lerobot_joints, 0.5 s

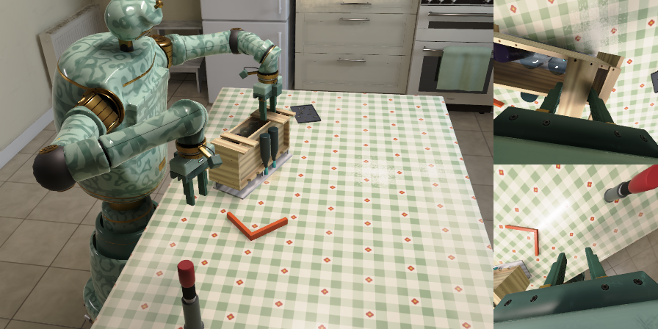R joints 140 78 -115 122 -117 120 25, 397 -369 1013, 0 0 -100, -39 -92 0, 36. L joints 94 48 -77 112 131 -123 83, 473 215 944, -1 0 -100, 39 92 0, 49. Torso joints 255. Base. Camera 739 -1306 1723, -19 82 -54, 98 20 -4
{"right_j1.pos": 139.7, "right_j2.pos": 78.1, "right_j3.pos": -114.9, "right_j4.pos": 121.7, "right_j5.pos": -117.5, "right_j6.pos": 119.8, "right_j7.pos": 25.1, "right_grip.pos": 33, "left_j1.pos": 93.6, "left_j2.pos": 48.1, "left_j3.pos": -76.9, "left_j4.pos": 111.9, "left_j5.pos": 130.9, "left_j6.pos": -123.0, "left_j7.pos": 83.1, "left_grip.pos": 44, "t1.pos": 255.0, "forward.pos": 0.0, "left.pos": 0.0, "turn_left.pos": 0.0}

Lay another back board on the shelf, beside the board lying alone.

{"right_j1.pos": 139.6, "right_j2.pos": 78.0, "right_j3.pos": -114.9, "right_j4.pos": 121.6, "right_j5.pos": -117.5, "right_j6.pos": 119.8, "right_j7.pos": 25.1, "right_grip.pos": 33, "left_j1.pos": 93.4, "left_j2.pos": 48.1, "left_j3.pos": -76.8, "left_j4.pos": 111.8, "left_j5.pos": 130.6, "left_j6.pos": -122.9, "left_j7.pos": 82.9, "left_grip.pos": 58, "t1.pos": 254.9, "forward.pos": 0.0, "left.pos": 0.0, "turn_left.pos": 0.0}
